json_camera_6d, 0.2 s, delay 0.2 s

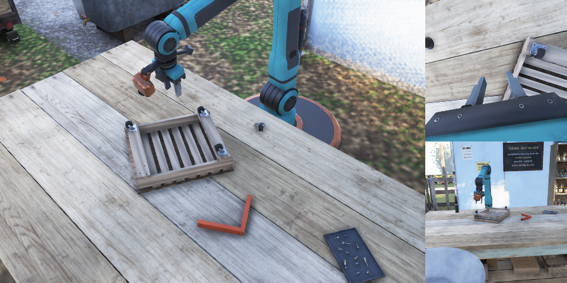R -139 -184 1307, 7 58 81, 73 52 -44, 45. Base. Camera 889, -1 -73 -68
{"arm": {"position": [-0.139, -0.184, 1.307], "rotation": [0.680, -0.622, 0.389, 0.730, 0.524, -0.438], "gripper": 0.045}, "base": [0.000, 0.000, 0.000]}

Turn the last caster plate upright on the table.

{"arm": {"position": [-0.035, -0.164, 1.296], "rotation": [0.455, -0.790, 0.411, 0.888, 0.367, -0.278], "gripper": 0.045}, "base": [0.000, 0.000, 0.000]}
